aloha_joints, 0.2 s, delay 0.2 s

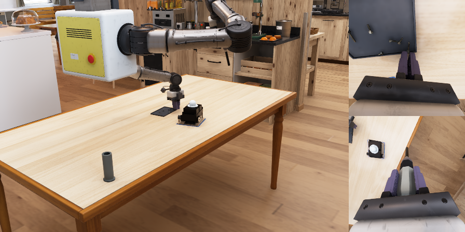R joints 90 64 -68 116 80 -94 -165, 506 -331 489, 42 0 -91, 52 -82 24, 30. L joints 54 0 -66 37 53 -73 -71, 613 38 26, -1 -5 -100, 96 -26 0, 4. Torso joints 421. Base. Camera -1072 -1215 733, 75 57 -34, 59 -80 -3
[0.937, -0.006, -1.150, 0.643, 0.919, -1.272, -1.240, 0.04, 1.572, 1.120, -1.186, 2.030, 1.400, -1.642, -2.884, 0.32, 0.421, 0.000, 0.000, 0.000]

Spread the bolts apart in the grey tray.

[0.935, 0.000, -1.143, 0.658, 0.913, -1.282, -1.255, 0.06, 1.573, 1.120, -1.185, 2.030, 1.400, -1.643, -2.886, 0.00, 0.421, 0.000, 0.000, 0.000]
